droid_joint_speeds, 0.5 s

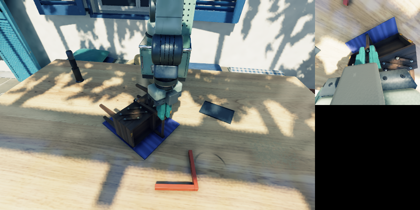R joints -11 41 -4 111 6 28 -37, 449 36 138, 0 0 -100, 64 -76 0, 13. Camera 816 61 502, -74 -9 -66, -14 99 1

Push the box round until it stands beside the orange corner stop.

[0.00, 0.00, 0.00, 0.00, 0.00, 0.01, 0.00, 1.00]
